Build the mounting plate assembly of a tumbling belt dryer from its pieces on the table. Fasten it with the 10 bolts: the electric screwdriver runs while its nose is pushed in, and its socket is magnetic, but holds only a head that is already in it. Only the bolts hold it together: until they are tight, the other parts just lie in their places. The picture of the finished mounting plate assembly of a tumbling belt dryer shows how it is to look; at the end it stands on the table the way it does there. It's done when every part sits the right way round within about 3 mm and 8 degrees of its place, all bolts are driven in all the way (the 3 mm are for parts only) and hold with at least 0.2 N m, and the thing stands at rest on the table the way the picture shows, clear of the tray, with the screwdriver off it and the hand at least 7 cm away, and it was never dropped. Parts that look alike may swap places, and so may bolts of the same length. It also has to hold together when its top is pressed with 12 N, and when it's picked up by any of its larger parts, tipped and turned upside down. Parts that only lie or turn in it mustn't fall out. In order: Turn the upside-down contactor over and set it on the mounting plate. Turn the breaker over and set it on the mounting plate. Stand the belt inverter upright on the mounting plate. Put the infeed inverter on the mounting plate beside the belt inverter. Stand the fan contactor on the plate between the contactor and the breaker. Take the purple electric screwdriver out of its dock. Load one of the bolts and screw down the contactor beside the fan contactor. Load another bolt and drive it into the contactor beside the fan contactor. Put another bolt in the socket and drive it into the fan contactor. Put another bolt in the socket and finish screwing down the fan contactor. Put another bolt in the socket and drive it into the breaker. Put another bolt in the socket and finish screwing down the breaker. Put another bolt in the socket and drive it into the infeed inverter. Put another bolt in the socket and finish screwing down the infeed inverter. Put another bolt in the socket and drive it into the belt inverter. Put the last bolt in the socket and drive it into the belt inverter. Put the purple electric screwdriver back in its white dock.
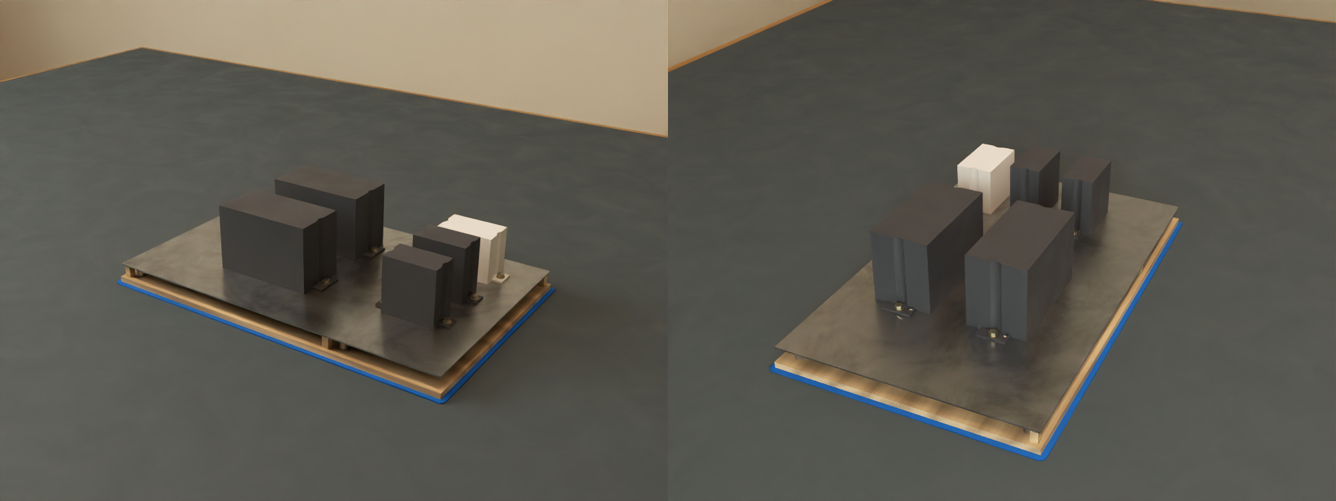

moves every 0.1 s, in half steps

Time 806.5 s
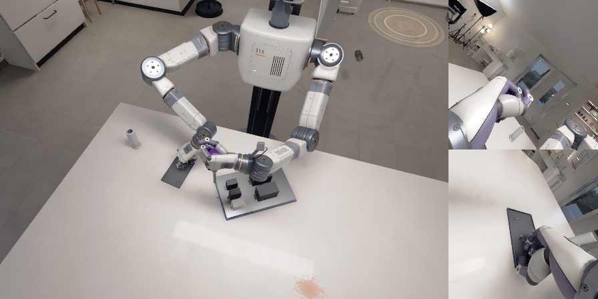C556 R464755401496600509412500453005t517532606i518562608m507543575r490540566l479539559e434666456 L485671375431494572570521568000t538435602i520465571m506466572r491471569l478471569e591711408

hold
Rt502496502
R500508502 Lt495495497
R500504502502500500500
R500504502504500496500
R502504502506500492500i499502501
R502508502
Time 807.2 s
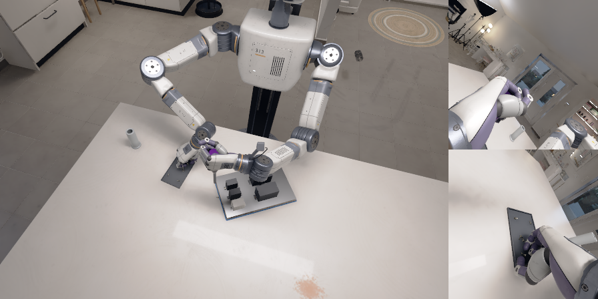C556 R464754401499599511412504453008t519530608i518563608m507543575r490540566l479539559e433665457 L485671374431495573570521568000t537435601i520465571m506466572r491471569l478471569e591711408

R500510504
R500512504t499500500 Lm499493482
R500514504 Li501492484r498488476
Rt498501500
Rt499501499i500499500 Lt497495498
Rt499504498i501497499m500500498r500501498l500500499
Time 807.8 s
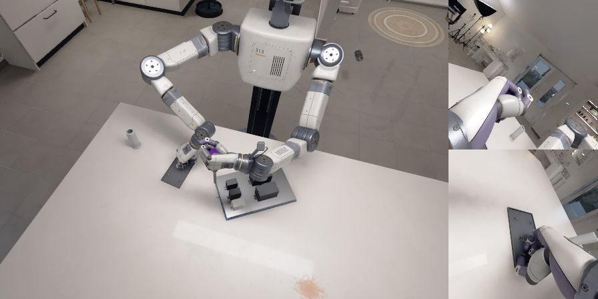C556 R464755401499599511412504453007t518531607i518562607m507543575r490540566l479539559e433666457 L485671375431495573570521568000t537435602i520464571m505466572r491471569l478471569e591711408

Rt500506497i501495498m500500497r500500497l501500497 Lm500493482
Ri501495499m500500497
Rm500500497r500500497l501500497
Rm500500497r500500497
Rt500500501i500500502m500500497l500500498 Ll500489475
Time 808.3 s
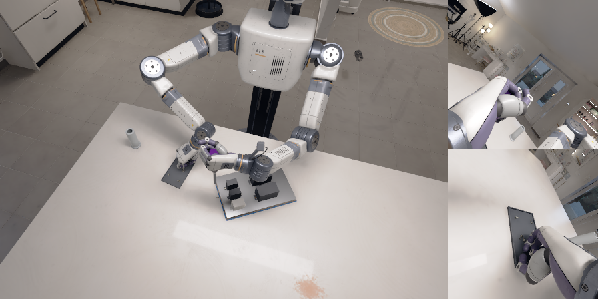C556 R464755401499599511412504453000t518537604i519557604m507544569r491540561l479539555e433666457 L485671375431495573570521568000t538435602i520464571m505466572r491471569l478471569e591711408

Rt500502500i500498501m500500497r500500497l500500498
R500500500500500500500t499497502i499502503m499500505r499501504l500500504 Lt496494497
Ri499503504
Ri498505504m500500502
Ri499505504m500500502r500500502
Ri499506504l500500501
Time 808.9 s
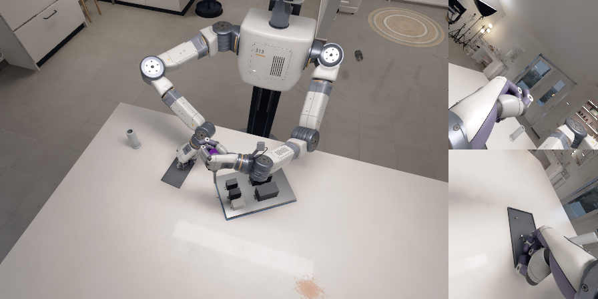C556 R464755401499599511412504453002t517534606i519558607m506543573r490541566l479539559e433666457 L485671375431495573570521568000t538435602i520464571m505466572r491471569l478471569e591711408

hold
Ri498506503 Ll499489475
Rt500505500i500497501
Ri500496501 Lt496494496r499488476
Lm500493482
Rt500502500i500495500
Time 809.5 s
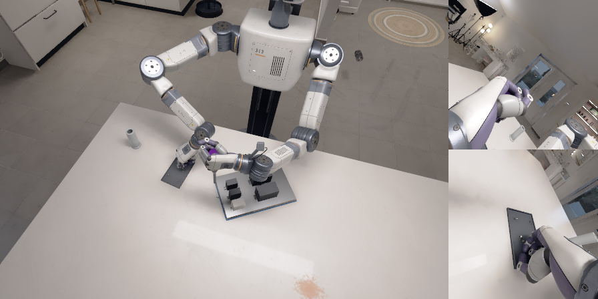C556 R464754401499599511412504453000t518538606i519556607m506543574r490540566l479539560e433666457 L485671375431495573570521568000t537435601i520464571m505466572r491471569l478471569e591711408

Ri500496500
Rt500498500i500498500
Rt500501499i500499500m500501499r500500499l500500499 Lt497495497
Rt501504497i501496498m500500497r500500497l500500498
Rt501507497i501495498m500500497l501500497
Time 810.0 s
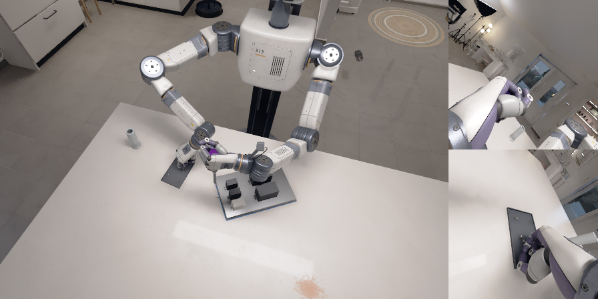C556 R464755401499599511412504453000t518539606i519552606m506543572r490540564l479539558e433666457 L485671374431495573570521568000t538434601i520464571m505466572r491471569l478471569e591711408

R502504504502498498500m500500497r500500497 Lt497495498
R502502504m500500497r500500497l501501497
R502500504t500505497m500500497
R502498504502500500500m500500497r500500497l500500498
Rm500500497l500500498
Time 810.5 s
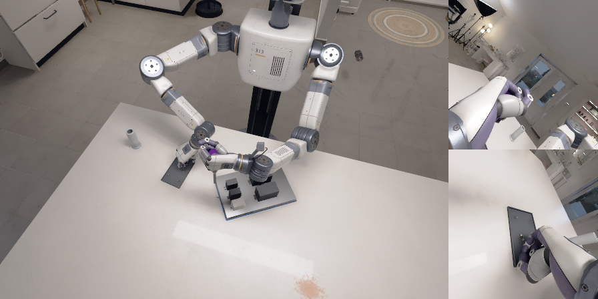C556 R464754402500599512412505453000t518540606i519553607m506543567r490540560l479540554e433666457 L485671374431495573570521568000t538435602i520464571m505466572r491471569l478471569e591711408

Rm500500497r500501497l500500498
Ri501495497m500500497l500501498
Rr500501498
Rm500501498r500501498l500501499
R500498500t500504498i500496497l500501499
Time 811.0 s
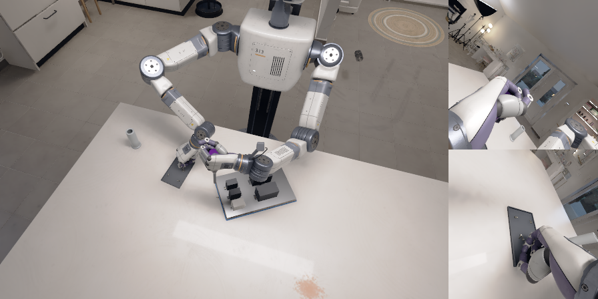C556 R464754402500599512412505453000t518540606i520553607m506544563r490542557l478541552e433665457 L485671374431495573570521568000t538435602i520464571m505466572r491471569l478471569e591711408

R500492500t500503499m500501499r499501499
R500484500i500497498r499501499
R500480500t501502499r500501500
R500480500i501498498m500500501
R500486500t500501499m500500502r500500501l501500501
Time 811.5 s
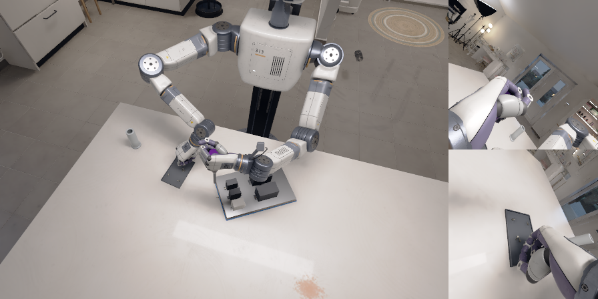C556 R464750402500599512412505453000t518540606i519553607m506545563r490543556l478542551e432664458 L485671374431495573570521568000t538435602i520464571m505466572r491471569l478471569e591711408

Rr500500502 Lt496495497i501493483
Ri500498499m500500502l500499502
Rt500501500r500499501
Rr500499501
Rm500500501 Lt496495498
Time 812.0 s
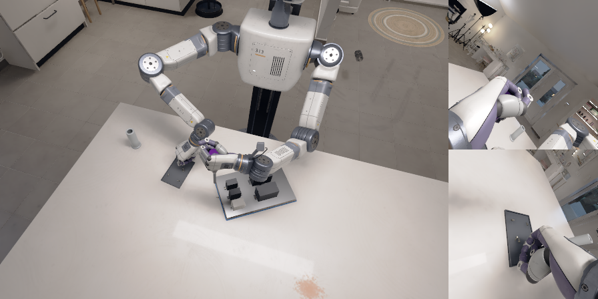C556 R464750402500599512412505453000t518539606i519553607m506545566r490542559l478541553e432664458 L485671374431495573570521568000t538435601i520465571m505466572r491471569l478471569e591711408

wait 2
Rl501500501
hold
Ri500497499
hold
Rm500500501
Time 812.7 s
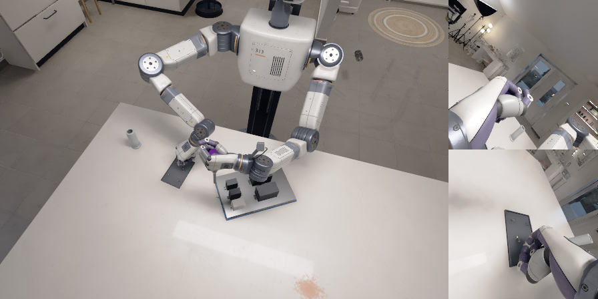C556 R464750402500599512412505453000t518539606i519552608m506544567r490542559l479541554e432664458 L485671374431495573570521568000t537435602i520465571m505466572r491471569l478471569e591711408

hold
Rt500502499i501497498
Rr500500501
hold
Lt497494497
Ll500489475
Rt500502500
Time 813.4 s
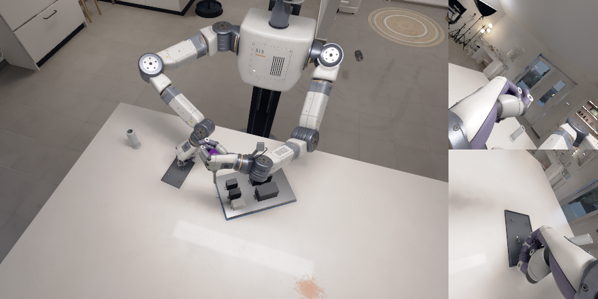C556 R464750402500599512412505453000t518539606i520552608m506544567r490542560l479541554e432664458 L485671374431495573570521568000t538435602i520464571m505466572r491471569l478471569e591711408

R500498500
R500494500
R502488500500496504500
R504482500500492506500
R504478498502488510500 Ll499489475
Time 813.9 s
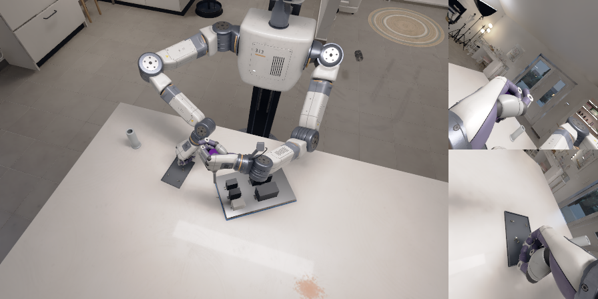C556 R464748402497599512413504450000t518539606i520552608m506544567r490542560l479541554e432662458 L485671374431495573570521568000t538435602i520464571m505466572r491471569l478471569e591711408

R504476496502484514500
R506474496502480518500
R506474496502478522500e512478480 Lr498488476
R506476496502476524500
R508476496502474524500
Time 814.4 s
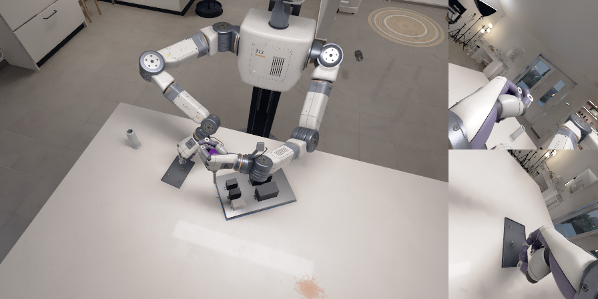C556 R465742400479597512424491436000t518539606i520552608m506544567r490542560l479541554e434658454 L485671374431495573570521568000t538435602i520465571m505466572r491471569l478471569e591711408

R510476496504472524500
R510478496504472524500
R510478494502472526500 Li502492484
R510478496502474524500e518478480
R508478496502474524500 Le500498502
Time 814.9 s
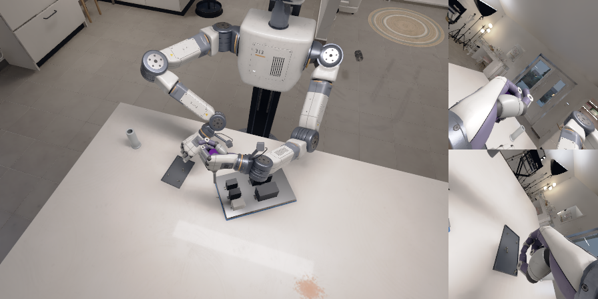C556 R466736399456590506445479419000t518540607i520552608m506544567r490542560l479541554e438654449 L485671374431495573570521568000t538435602i520464571m505466572r491471569l478471569e591711408

R508478496502474524500
R508478496502472526500 Lt496494496
R510480498504472526500
R508478496504472524500e508488492
R508478496502474524500e500498500 Le502498498
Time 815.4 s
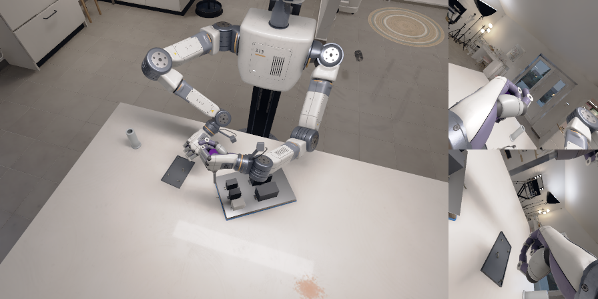C556 R468729397438578495471472409000t518540607i520551607m506544567r490542560l479541554e442649446 L485671374431495573570521568000t538434601i520464571m505466572r491471569l478471569e590710409

R508480498502474524500t500503498i500499500e496506504 Li501492484
R510482498502472524500e494510506
R508480494502472524500e492508508 Lt496495498
R508484494502472524500i500498499e492512508
R510490492504474526500e492516506
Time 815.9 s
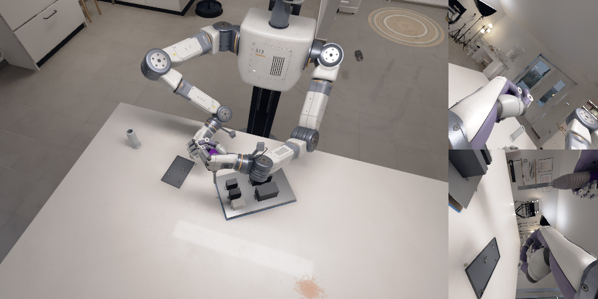C556 R469724395426564480500470405000t517541606i520551607m506544567r490542560l479541554e441651447 L485671374431495573570521568000t538435601i520464571m505466572r491471569l478471569e591711409

R512494488502474524500e496516504
R514498486502472524500e496516504
R514500484502472524500e494516506 Lr499488476
R514500484502472524500e494516506
R514504484502472524500e492518508
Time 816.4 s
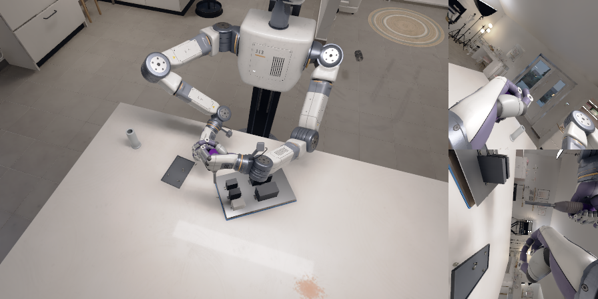C556 R473723391420547463529476407000t517541606i519551607m506544567r490542560l479541554e439655448 L485672374431495573570521568000t538435602i520464571m505466572r491471569l478471569e591711408

R512500484502472524500e492514510
R514506486502474524500e490516512
R514502484502472524500e490514514 Le502498498
R514502482502472524500e488512516
R512500484502474524500e488510516 Le502488504
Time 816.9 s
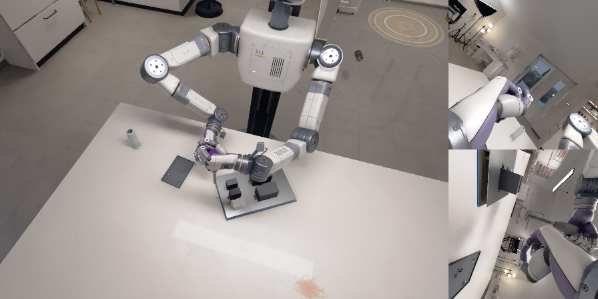C556 R476722386423531444555487417000t517541606i519551607m506544567r490542560l479541554e437658451 L485671374431495572570521568000t538435602i520464571m505466572r491471569l478471569e591710408

R512506486502476522500e488514518
R510504486502478520500e484516520 Le502506496
R506500486502480516500e484512522
R506506492502484512500e484518522 Le502508494
R504498494500490508500e488510518
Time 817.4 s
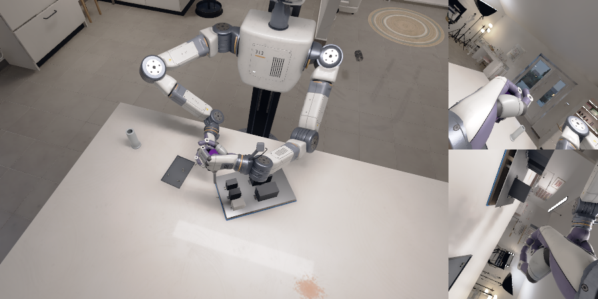C556 R479723382430520431570498428000t517541606i519551607m506544567r490542560l479541554e434662456 L485672374431495573570521568000t538435602i520464571m505466572r491471569l478471569e591712408

R502498498500494504500
R502502500
hold
hold
hold
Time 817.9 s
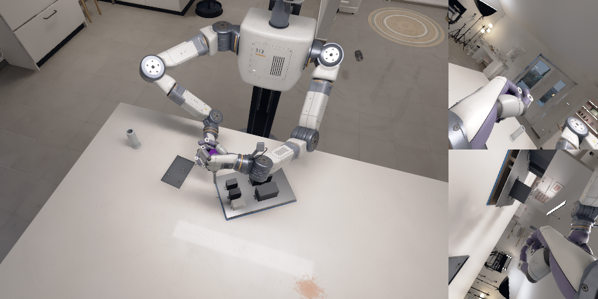C556 R479723381432519430572500430000t517541606i519551607m506544567r490542560l479541554e433663457 L485672374431495573570521568000t538435602i520464571m505466572r491471569l478471569e591711409

hold
hold
hold
hold
hold
hold
hold
hold
hold
hold
hold
Lt497495497
hold
hold
hold
hold
hold
Lt496495498
hold
hold
hold
hold
Lr498488476
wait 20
Lr499488476
hold
hold
hold
Li501492483
hold
Lt496494497
hold
hold
hold
hold
hold
hold
hold
hold
hold
hold
hold
hold
Lt497494496
hold
hold
hold
hold
hold
hold
Lt496495498
hold
hold
hold
hold
hold
hold
hold
hold
hold
hold
Li501492484
hold
hold
Lr498488476
hold
hold
Ll500489475
hold
hold
hold
hold
hold
hold
Ll499489475
hold
hold
hold
Lm500492483
hold
hold
hold
hold
hold
hold
Lr499488476
hold
hold
Lm500493482
hold
hold
hold
hold
hold
hold
hold
hold
hold
hold
hold
Li502493483
hold
hold
hold
hold
hold
hold
hold
hold
Li501492484
hold
hold
hold
hold
hold
hold
hold
hold
hold
hold
hold
hold
Lt496495497
Lm499493482r498488476
hold
hold
hold
hold
hold
Lm500493482
hold
hold
hold
hold
Lt497495498
hold
hold
hold
hold
hold
hold
hold
hold
hold
Lm500493481
Lr499488476
hold
Lt496494497
hold
hold
hold
hold
hold
hold
Lt496494496
hold
hold
Li501492483
hold
hold
hold
Lt496495498
hold
hold
hold
hold
hold
Lt497495497
hold
hold
hold
Li501492484
hold
hold
hold
Lt496495498
hold
hold
hold
hold
hold
hold
hold
hold
hold
hold
hold
hold
hold
hold
Lr498488476
hold
hold
hold
hold
hold
hold
hold
hold
Lt497494497
Ll500489475
hold
hold
hold
hold
hold
hold
hold
Ll499489475
Lt496494496m500493482
hold
Lr499488477
hold
hold
hold
hold
Lt496495498
hold
hold
hold
hold
Li502493483
hold
hold
hold
hold
hold
hold
hold
hold
Lt497495497
Li501492484
hold
hold
hold
hold
hold
hold
hold
Lt496495498
hold
hold
hold
hold
hold
Lr498488476
hold
Lm499493481
hold
hold
hold
hold
hold
hold
hold
hold
Lt497494497m500493482
hold
hold
hold
hold
Lt496494496
hold
hold
hold
hold
hold
hold
hold
Lt496495498r499488477
hold
hold
hold
hold
hold
hold
hold
hold
hold
hold
Lt497494497
hold
Li501492484
hold
hold
hold
hold
hold
hold
hold
hold
hold
Lm500493482
hold
hold
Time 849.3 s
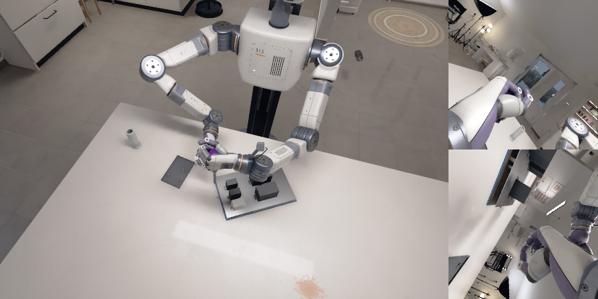C556 R479723381432519430572500430000t517541606i519551607m506544567r490542560l479541554e433663457 L485671374431495573570521568000t538435602i520464571m505466572r491471569l478471569e591711409

R500500500500502500500i500499499e498508504
R496502500498506496500t500499500i499503500m500500502r500500502l500500502
R490506500496512490500t500495501i499507501m500501503l500500503e496532514
R484508502494520482500t500493501i499509501m500499506 Lt496494496
R480512502494530474500t500494500r500500502
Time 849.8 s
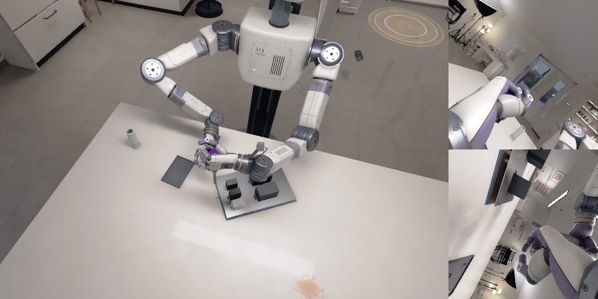C556 R476725382426524437563491423001t517535607i518559608m506544572r490542562l479541557e432668459 L485671374431495573570521568000t538435601i520464571m505466572r491471569l478471569e591710409

R474514502492536466500m500499504l500500502
R470516500490540464500r500500502
R468516500490544464500r500500502l500499501
R468516502490544462500
R466516502490544462500r500499501l500499501
